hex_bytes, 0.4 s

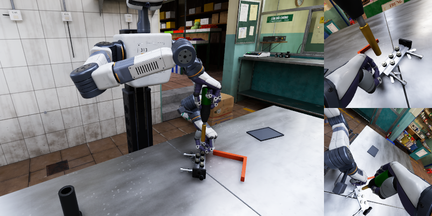R 152 240 669, -2 100 4, 94 0 35, 28, tips 17 27 124, 24 69 125, 6 71 125, -10 43 56, -22 42 51. L 162 464 699, -17 96 -22, -76 2 65, 0, tips 18 -45 101, 20 -51 104, 7 -45 62, -10 -43 56, -21 -41 51. Camera 474, -1 35 94, 100 2 0

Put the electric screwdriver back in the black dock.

800800800800800800DBB800800800800800800800800800800800800800800800800800800800800800FF9800800800800800800800800800800800800800800800
